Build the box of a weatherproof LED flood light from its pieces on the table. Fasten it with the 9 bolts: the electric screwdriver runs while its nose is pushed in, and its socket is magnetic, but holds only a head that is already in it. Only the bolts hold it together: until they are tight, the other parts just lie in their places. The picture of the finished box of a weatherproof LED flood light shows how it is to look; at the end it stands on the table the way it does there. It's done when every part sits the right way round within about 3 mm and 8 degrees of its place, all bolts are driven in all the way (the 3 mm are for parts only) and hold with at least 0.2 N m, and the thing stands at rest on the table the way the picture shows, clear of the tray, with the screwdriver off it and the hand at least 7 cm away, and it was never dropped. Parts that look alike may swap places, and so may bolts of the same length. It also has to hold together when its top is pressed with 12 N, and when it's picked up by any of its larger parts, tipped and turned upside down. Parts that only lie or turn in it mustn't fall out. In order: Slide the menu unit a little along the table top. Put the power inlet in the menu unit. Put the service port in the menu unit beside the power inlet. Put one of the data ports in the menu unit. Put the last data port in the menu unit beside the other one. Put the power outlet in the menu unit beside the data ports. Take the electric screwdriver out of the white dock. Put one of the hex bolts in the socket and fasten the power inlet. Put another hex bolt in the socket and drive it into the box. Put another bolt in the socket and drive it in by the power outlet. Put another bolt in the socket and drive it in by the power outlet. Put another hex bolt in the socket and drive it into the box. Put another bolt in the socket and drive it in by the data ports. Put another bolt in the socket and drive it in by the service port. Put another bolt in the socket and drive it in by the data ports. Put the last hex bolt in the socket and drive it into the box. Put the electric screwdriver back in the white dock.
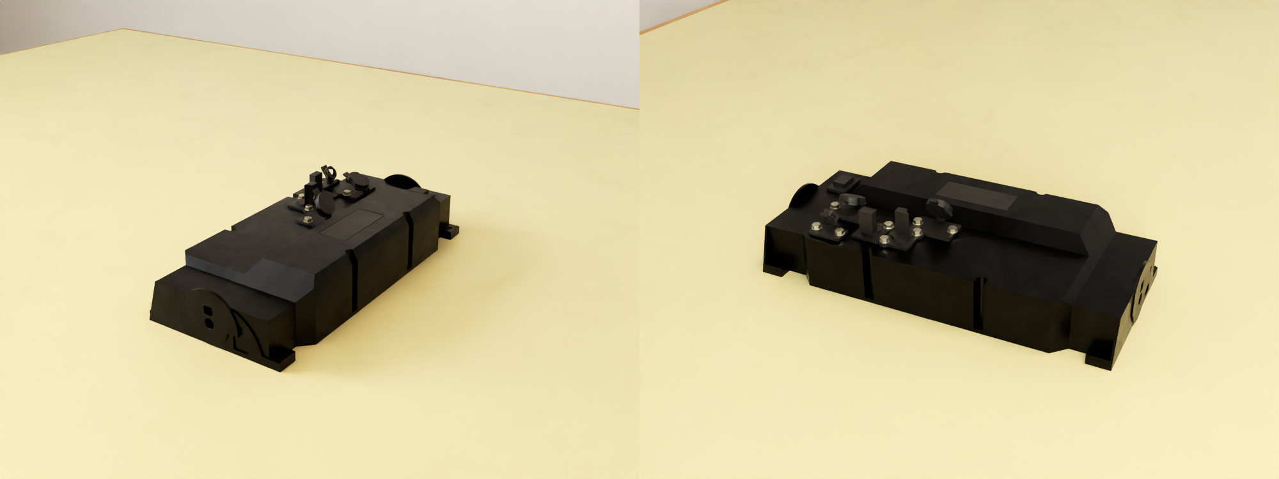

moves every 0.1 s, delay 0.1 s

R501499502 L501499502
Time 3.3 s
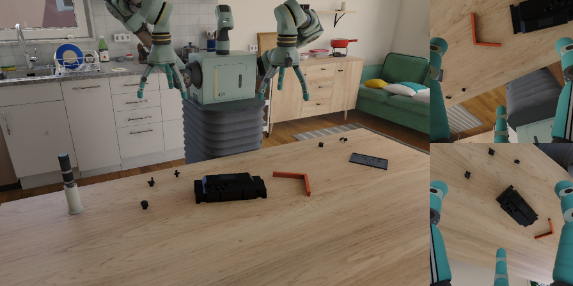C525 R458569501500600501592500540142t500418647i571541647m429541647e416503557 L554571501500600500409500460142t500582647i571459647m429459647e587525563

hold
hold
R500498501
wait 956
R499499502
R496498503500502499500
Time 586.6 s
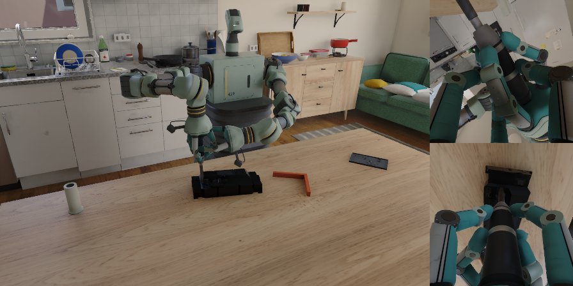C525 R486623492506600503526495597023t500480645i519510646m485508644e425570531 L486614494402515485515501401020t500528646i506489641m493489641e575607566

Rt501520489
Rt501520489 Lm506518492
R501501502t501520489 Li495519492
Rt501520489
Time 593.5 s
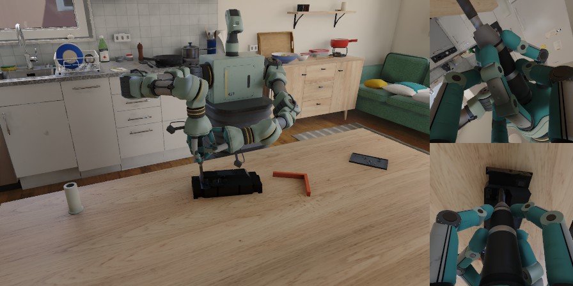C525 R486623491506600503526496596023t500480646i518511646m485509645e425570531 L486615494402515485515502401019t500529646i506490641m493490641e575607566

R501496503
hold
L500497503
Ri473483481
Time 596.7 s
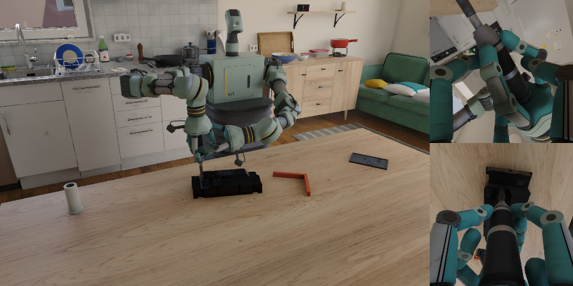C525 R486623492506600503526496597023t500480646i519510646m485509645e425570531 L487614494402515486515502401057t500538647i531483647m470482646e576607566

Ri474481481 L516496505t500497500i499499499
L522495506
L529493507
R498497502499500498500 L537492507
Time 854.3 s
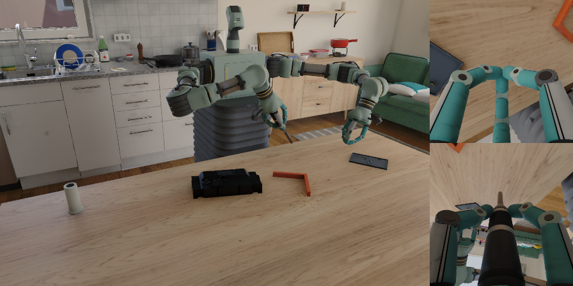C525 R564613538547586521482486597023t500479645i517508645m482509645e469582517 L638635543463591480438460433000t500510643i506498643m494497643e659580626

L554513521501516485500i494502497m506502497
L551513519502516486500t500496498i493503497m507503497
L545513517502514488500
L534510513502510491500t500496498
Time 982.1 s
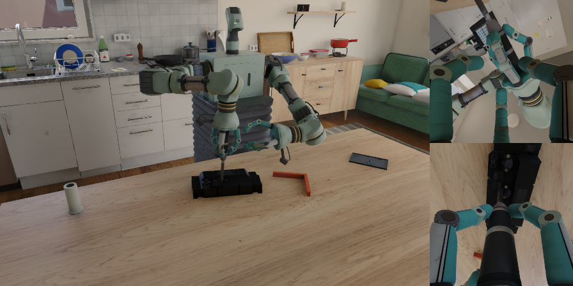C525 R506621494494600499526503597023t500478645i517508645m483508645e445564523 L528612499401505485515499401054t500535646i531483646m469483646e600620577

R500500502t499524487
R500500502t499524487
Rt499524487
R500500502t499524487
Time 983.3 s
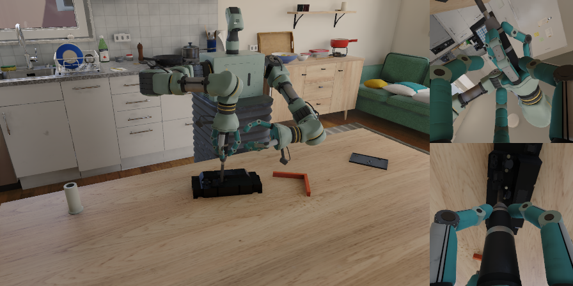C525 R506622494494600499526503597023t500478645i517508645m483508645e444565523 L528612499401505485515499401054t500535646i531483646m469483646e600620577

Rt499524487
Rt499524487
Rt499524487
Rt499524487
Rt499524487
Rt499524487
Rt499524487
Rt499524487i478485485
Rt499524487
Rt499524487 L498498502
Rt499524487 L494498501
Rt499524487 L487499500
Rt499524487 L481500498
Rt499524487 L475499498
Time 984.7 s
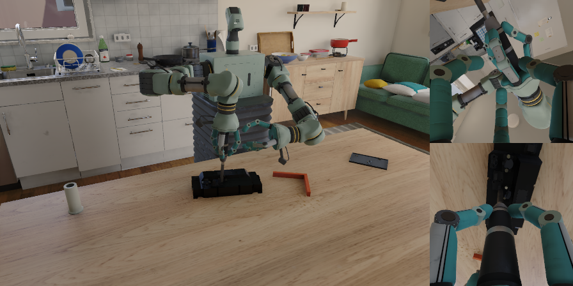C525 R506622494494600499526503597023t500478645i517508645m483508645e444565523 L526612499401505485515499401054t500535646i531483646m469483646e598620577

Rt499524487 L471498497
Rt499524487 L470499497
Rt499524487 L470499498
Rt499524487 L474500499
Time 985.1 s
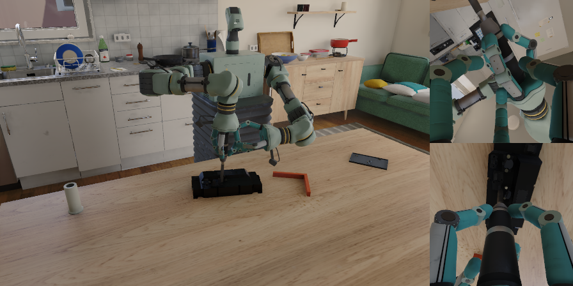C525 R506622494494600499526503597023t500479645i517508645m483508645e444565523 L517613497401505485515499401054t500535646i531483646m469483646e592619574

Rt499524487 L479499499
Rt499524487 L486499499
Rt499524487 L491499500
Rt499524487 L495499501
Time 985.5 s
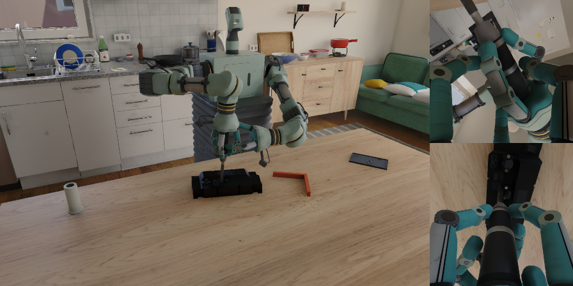C525 R506622494495600499526503597023t500478645i517508645m483508645e444565523 L509613496401505485515499401054t500535646i531483646m469483646e587618573

Rt499524487
Rt499524487
Rt499524487 Lt500499500i499500500m501500500
Rt499524487 Li498501500m502501500
Rt499524487 Lt500492498i489506497m510506497
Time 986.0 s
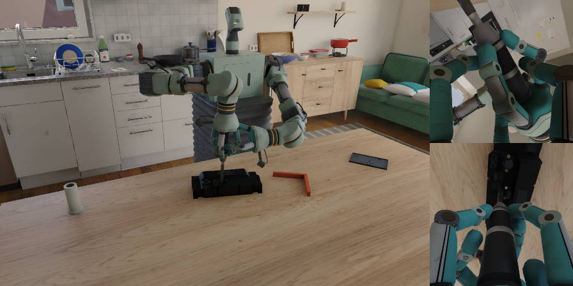C525 R506622494495600499526502597023t500478645i517508645m483508645e444565523 L508613496401505485515499401053t500534646i530483646m470482646e586618572

Rt499524487 Lt500483495i479512492m521513492
Lt500475490i470517484m529517484
R501498501 Lt500502502i506497503m495497503
Lt500504502i510497505m491498505
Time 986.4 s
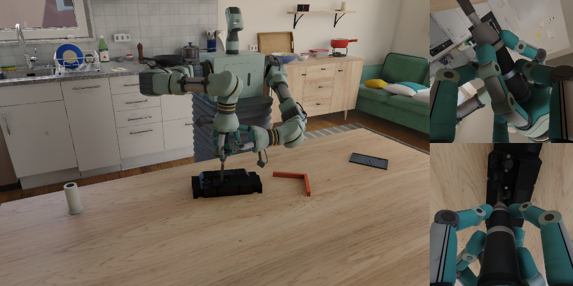C525 R506622494494600499526503597023t500479645i517508645m483508645e444565523 L508613496401505485515499401026t500528645i513488641m487489641e586618572

Rt499524487 L500499503t500496499i505502503m495502503
Rt499524487 Lt500485494i485510493m514510493
Rt499524487 Lt500476489i472517483m527516483
L499498502t500476489
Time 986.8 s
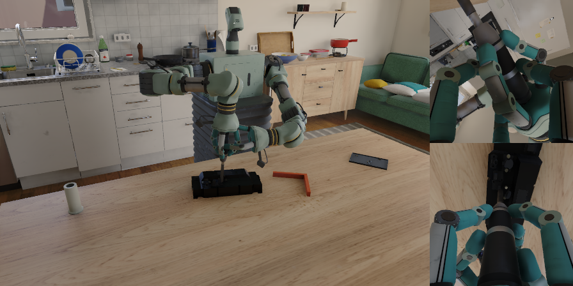C525 R506622494494600499526503597023t500479645i517508645m483508645e444565523 L508613496401505485515499401029t500529646i516489644m484489643e586618573

Rt499524487 L499498502t500474489i484515489m516515490
Rt499524487 L499498501t500473488i491515492m508515494
Rt499525487 Li493516493m506516494
Rt499524487 Lt500475489i493517492m505517493
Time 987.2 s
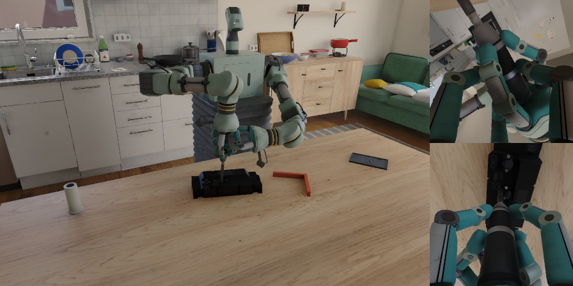C525 R506622494494600499526503597023t500479645i517509645m483508645e444565523 L507613496401505485515499401020t500529645i507489641m494489640e585618572

Rt499524487 L499499502i494518492
Rt499524487 Lm504518493
Rt499524487 Li495518493m504518494
Rt499524487i478484484m523484484 L499498502i496519493m503518494
Rt499524487 Lt500474488i497519493m502518494
Rt499523488 Lm502519494
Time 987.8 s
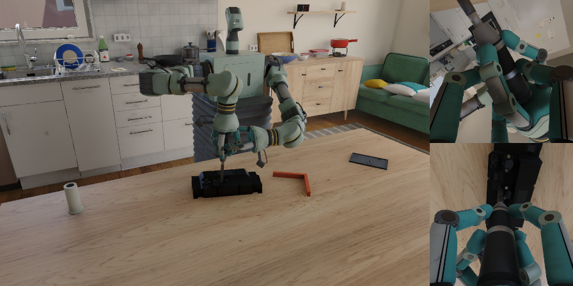C525 R506622494495600499526502597023t500479645i517509645m483508645e444565523 L507613496401505485515499401019t500529646i507490641m493490641e585618572

Rt499524487 Li498519493m501519495
Rt499524487 Li499520493m500519495
R501499502t499524487 L499499502i500520494m499519495
R501500502t499523487i478483484 L499501502
R501501503t499523487 L499502502i501520494m498520495
R502502503t499523487 L499503501t500473487i502520494
R501502502t499524487 L499503501
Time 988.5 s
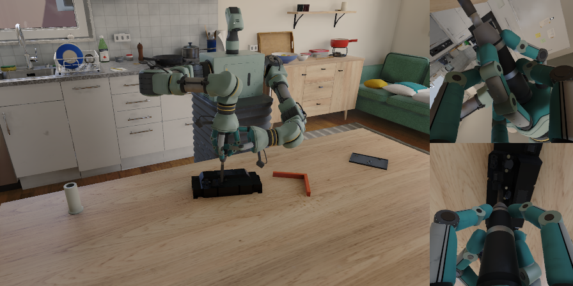C525 R506622494495600499526502597023t500478645i517508645m483508645e444565523 L507614496401505485515499401019t500530646i507490641m493490641e585618572

R501502502t499524487m523485484
Rt499524487 Lm497520495
Rt499524487 L500501501m497519496
R502501502t499524487 L500501501i502520495
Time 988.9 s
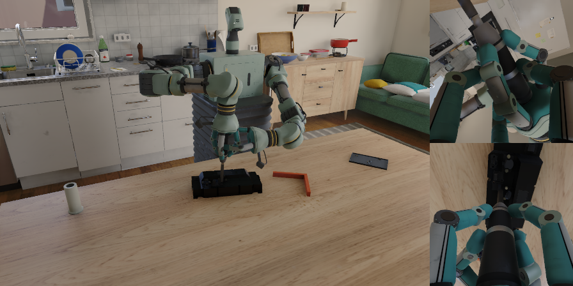C525 R506623494495600499526502597023t500478645i517508645m483508645e444566523 L507614496401505485515499401019t500530646i507491641m493491641e585619573

Rt499524487
Rt499524487 L500501501t500472487
Rt499524487
Rt499524487
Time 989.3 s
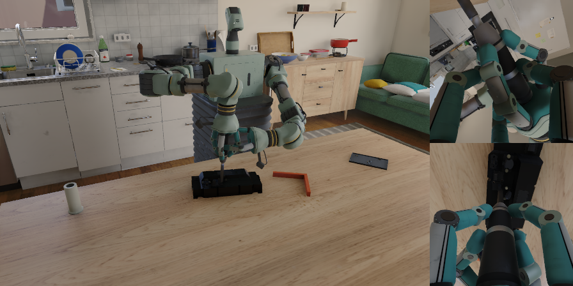C525 R506623494495600499526502597023t500478645i517508645m483508645e444566522 L507614496401505485515499401019t500530646i507490642m493491641e585619573

Rt499524487 L499501501
Rt499524487
R501501502t499524487 L499502501i503520495
Rt499524487
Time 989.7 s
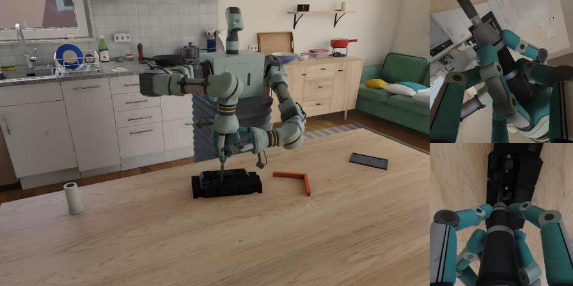C525 R506623494495600499526502597023t500478645i517508645m483508645e445566522 L507614496401505485515499401019t500530646i507490642m493491641e585619572

Rt499524487 L499501502
Rt499524487 Lt500472486
Rt499524487 L499501502
Rt499524487
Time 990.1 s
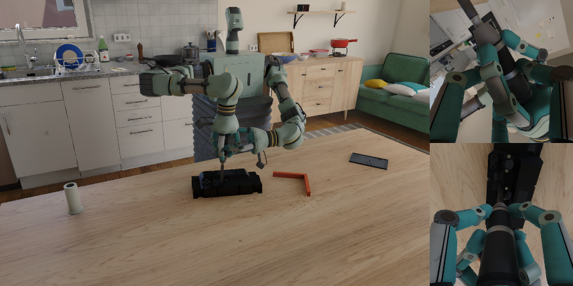C525 R506623494495600499526502597023t500478645i517508645m483508645e444566522 L507615496401505485515499401019t500530646i507491642m493491641e585619573

Rt499524487
Rt499524487 L500501502
Rt499524487
Rt499524487
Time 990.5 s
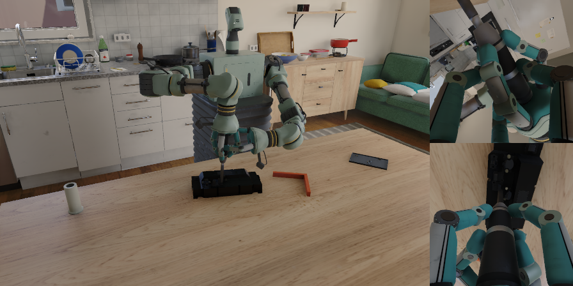C525 R506623494495600499526503597023t500478645i517508645m483508645e444566522 L507615496401505485515499401019t500530645i507491642m493491641e585619573

Rt499524487i477484484
R501501502t499524487 Li504520495
Rt499524487
Rt499524487 L499501502
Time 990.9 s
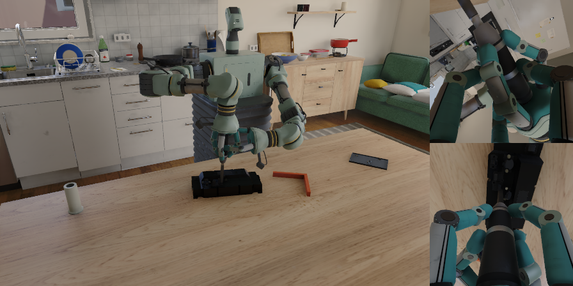C525 R506623494495600499526503597023t500478645i517508645m483508645e444566522 L507615496401505485515499401019t500530645i507491642m493491641e585619573

Rt499524487
Rt499524487
Rt499524487
Rt499524487
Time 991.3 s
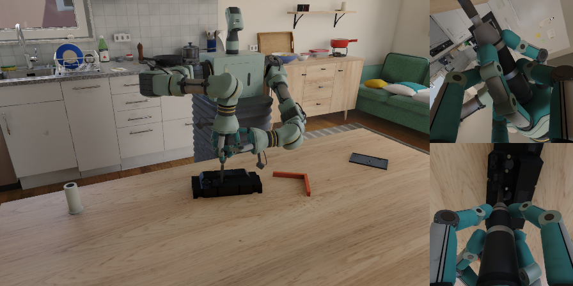C525 R506624494495600499526503597023t500478645i517508645m483508645e444566522 L507615496401505485515499401019t500530645i507491642m493491641e585619573

Rt499524487
Rt499524487
Rt499524487
Rt499524487
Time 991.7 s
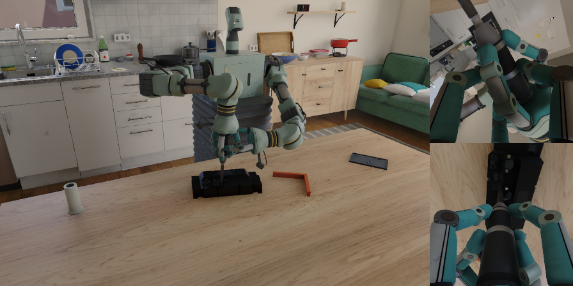C525 R506624494495600499526503597023t500478645i517508645m483508645e444566522 L507615496401505485515499401019t500530645i507491642m493491641e585619573

Rt499524487 L500501501
Rt499524487i475487484m521482485 Li502521494m499520494
R502501502t499524487m520482485 Lt500475491i486514487m515513487
Rt499524487
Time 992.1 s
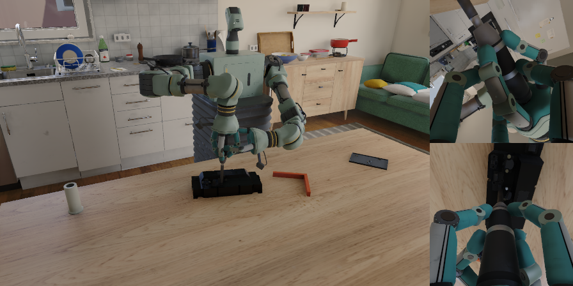C525 R506624494495600499526503597023t500478645i519507645m485509645e444566522 L507615496401505485515499401020t500529645i508490642m492490642e585619573

Rt499524487 Lt500475490
Rt499524487 Lm513515489
R501500502t499524487 Li488515489m512515489
Rt499524487
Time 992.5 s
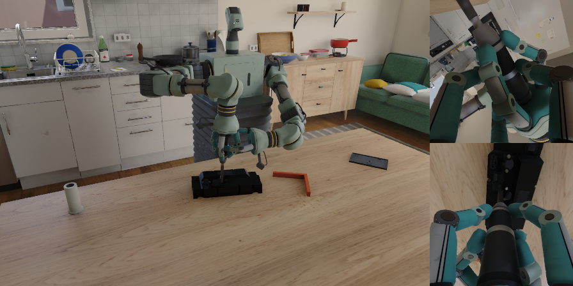C525 R506624494494600499526503596023t500478645i518508645m484508645e445566522 L507615496401505485515499401020t500528646i506489641m493489641e585619573

Rt499524487
Rt499524487
Rt499524487 Li489516489
Rt499524487
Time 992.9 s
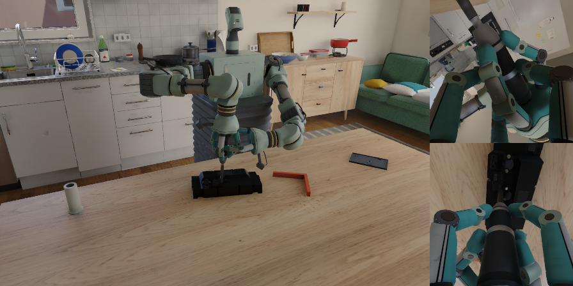C525 R506624494494600499526503597023t500478645i518508645m484508645e445566522 L507615496401505485515499401020t500528646i506489642m493489641e585619573

Rt499524487 Lt500475489m511516489
Rt499524487
Rt499524487
Rt499524487
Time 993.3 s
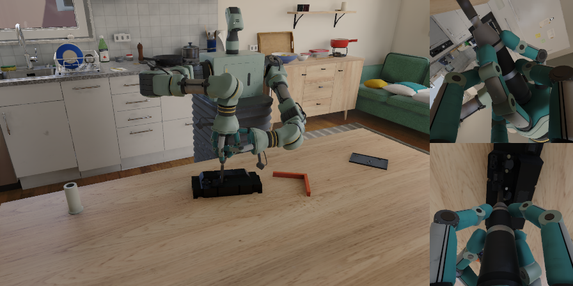C525 R506624494494600499526503597023t500478645i518508645m484508645e444566522 L507615496401505485515499401020t500528646i506489641m493489641e585619573

Rt499524487 Lm511516490
Rt499524487i475486484
R501501502t500518491i481489489m516487490 Li490516490
Rt500506497i493496497m506495497 Lm510516490
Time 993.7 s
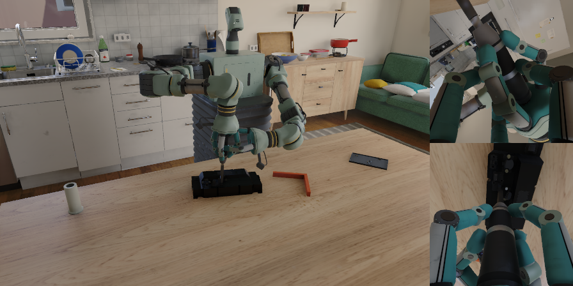C525 R506624494494600499526503597023t500478645i518508645m484508645e444566522 L507615496401505485515499401020t500528646i506489641m493489641e585619573

Rt500499500i501500500m499500500 Li490517490
Rt500498500i502501500m498501500 Lt500475488m510517490
Rt500497500i502502500m497502500
Rt500497500i503502500m497502500
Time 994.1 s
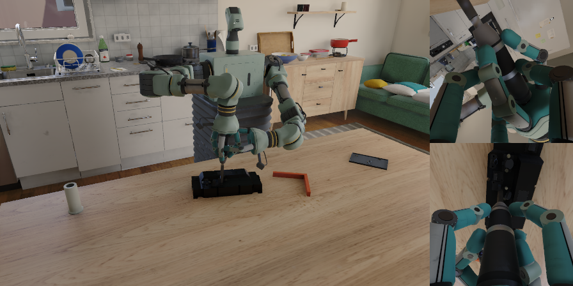C525 R506624494494600499526503597028t500476646i520508646m483509645e444566522 L507615496401505485515499401020t500529646i506489642m493489641e585619573

Rt500497500
Rt500499500i503502500m497502500 L499500502i491517490
Ri503503500m496503500
Rt500499501i502503501m496503501 Lt500474488m509517490
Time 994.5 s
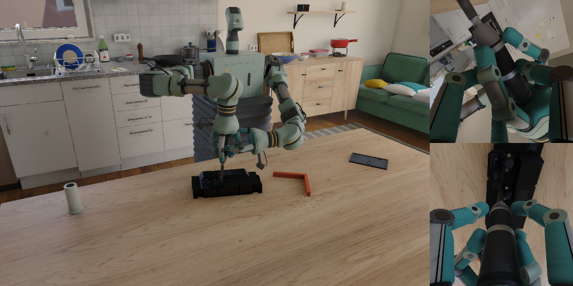C525 R506624494495600499526503597035t500472646i523511646m479511645e444567522 L507615496401505485515499401020t500528646i506489642m493489641e585619573

Ri501503501m497503501
R500501501500500500500i501502501m498502501
R500501500 Lm509517491
hold
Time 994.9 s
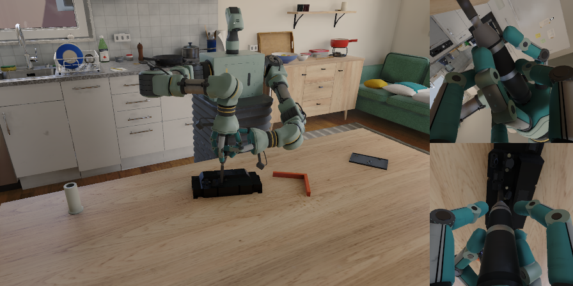C525 R506624494495600498526503597040t500471647i525514647m476514646e444567522 L507615496401505485515499401020t500528646i506489642m493489641e585619573

hold
Rt500505500i496498500m503498500 Li492517491
Rt500509500i492496500m507496500 Lm508517491
Rt500507498i491495497m508495497
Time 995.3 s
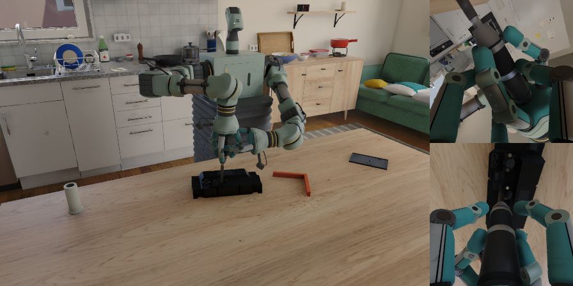C525 R506624493496600498526503597038t500474647i524513647m476513647e444567523 L507615496401505485515499401020t500529646i506489642m493489641e585619573

Rt500515494i481489491m519489491 Lt500474487
Rt500522488i474485483m526485483
R500500502t500523488i473484482m524486485
R500500502500500500500 Li493517491
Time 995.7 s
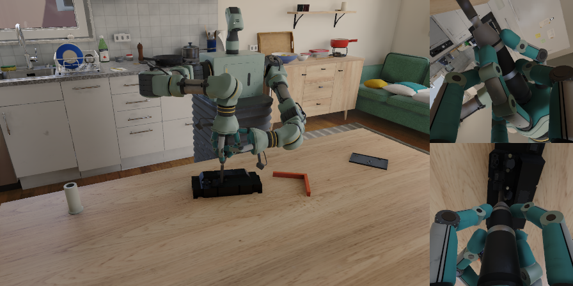C525 R506624493496600498526503597024t500478646i518510646m485509644e444567523 L507615496401505485515499401020t500529646i506489641m493490641e585619573

Rm522487485
hold
R500497501 L500497502m507517492
R500495501 L500495502t500473487i493517492
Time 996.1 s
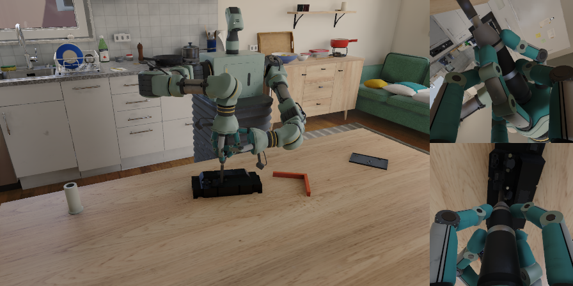C525 R506624493496600498526503597023t500479646i518510646m485508644e444567523 L507615496401505485515499401020t500529645i506489641m493490641e585619573

R500494501i474484482 L500495502
hold
L500497502
hold
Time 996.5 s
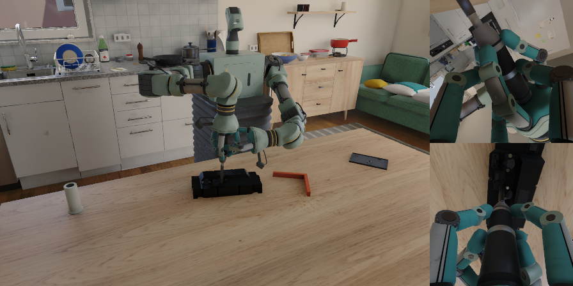C525 R506623493496600498526503597023t500479646i518510646m485509644e444566523 L507614496401505485515499401020t500529645i506489642m493490641e585618572

Li494517492m506517492
hold
Ri474483482
hold
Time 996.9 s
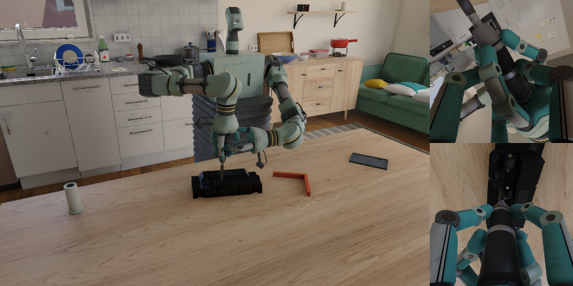C525 R506623493496600498526503597023t500479646i518510646m485509644e444566523 L507614496401505485515499401020t500529645i507489642m493490641e585618572

hold
Lt500486495i495506497m504506497
Lt500501500i499500500m501500500
Lt500502500i501499500m499499500
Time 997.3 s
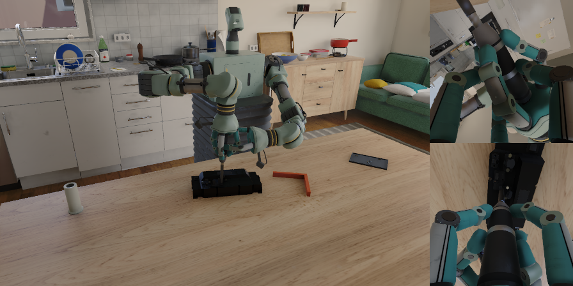C525 R506623493496600498526503597023t500479646i518510646m485509644e444566523 L507614496401505485515499401020t500529646i507489642m493489642e585618572

Lt500503500i503499500m497499500
R500497502500500501500i475483482m522486485 Lt500503500i504499500m496499500
Lt500508500i514494502m486495502
Lt500508501i518494504m481494504
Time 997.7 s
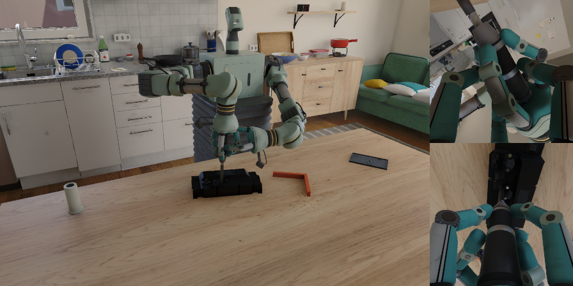C525 R506623493496600498526503597023t500479646i518510646m485508644e444566523 L507614496401505485515499401027t500533646i509488642m491488642e585618572

Lt500504501i517495504m483495504
Lt500499501i511498503m489497503
Ri475482482 Lt500496500i506500501m494499501
Lt500497500m497500501
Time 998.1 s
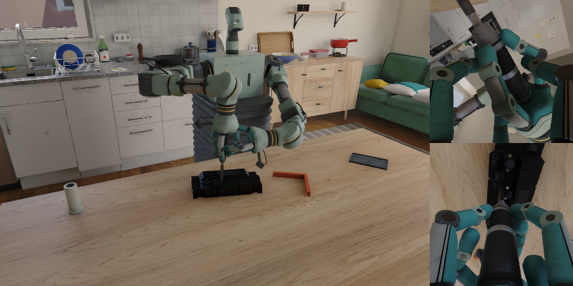C525 R506623493496600498526503597023t500479646i518510646m485508644e444566523 L507614496401505485515499401052t500538647i527482646m473482646e585618572

Li502500500
Lm498500501
Lm498500500
Lm498500500
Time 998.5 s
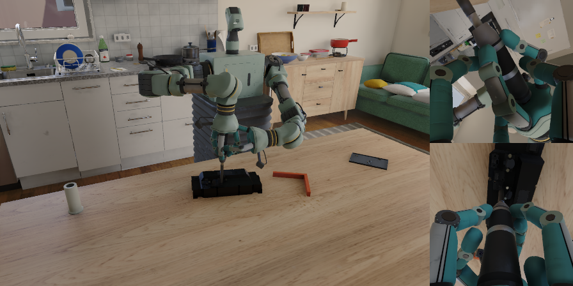C525 R506623493496600498526503597023t500479646i518510646m485508644e444566523 L507614496401505485515499401053t500535647i529483646m471482647e585618572

Li501500500m498500500
Ri476482482
Lm498500500
Lm498500500
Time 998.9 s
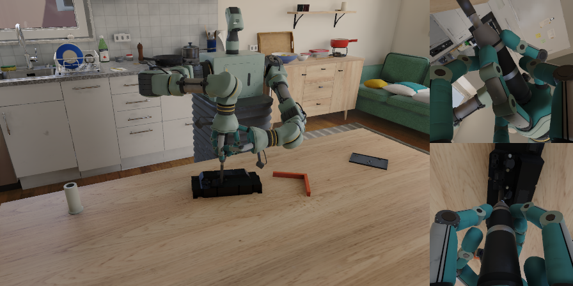C525 R506623493496600498526503597023t500479646i518510646m485508644e444566523 L507614496401505485515499401054t500535647i530483646m470482647e585618572

L501498502
R501499501 L502498502
R501500501 L505498503
L510498504
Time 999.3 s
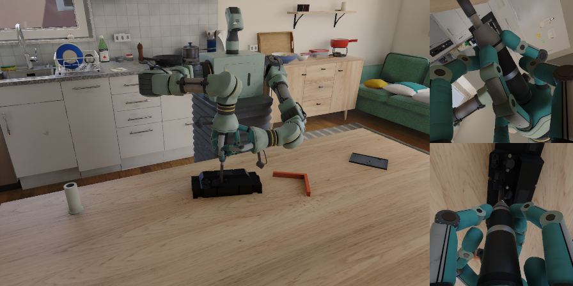C525 R506623493495600498526503597023t500478646i518510645m485508644e444566523 L507614496401505485515499401054t500535647i530483646m469482647e585618572

L513498505
Ri476481482 L515497505
L519497505
L527497506m501500500
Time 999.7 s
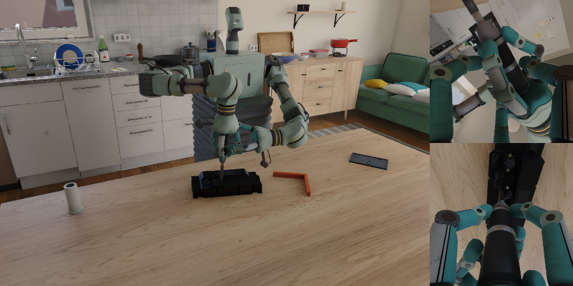C525 R506623493495600499526503597023t500478646i518510646m485508644e444566523 L511614496401505485515499401055t500535647i530483646m469483647e588619573

R501498502499500501500 L535496507
R503498503499500503500 L542496509
R506498504498500507500 L546495510
R511499504497500511500 L548496511
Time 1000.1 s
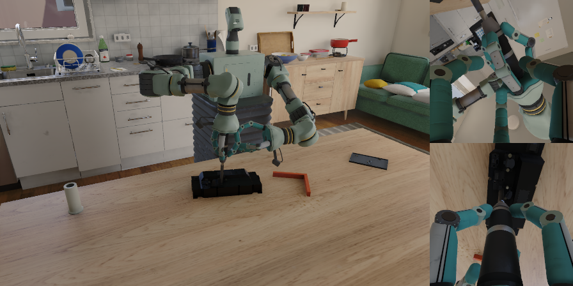C525 R506623494494600498526504597023t500478646i518510646m485508644e444566522 L523613498401505485515499401054t500535647i530483646m470482646e596620576

R514500505496500514500 L548496511
R516501506496500516500 L546496510
R517501507496500516500 L540496509
R517502507496500516500 L530497507
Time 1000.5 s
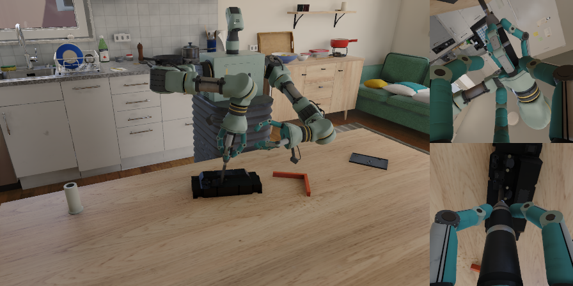C525 R510624495479598494524511596023t500478646i518510646m485508644e454563520 L540612501401505485515499401054t500535647i530483646m470483646e606619580

R515502506496500515500 L520498505
R512501505497500513500m521486485
R509499504498500509500 L504498502
R506496503
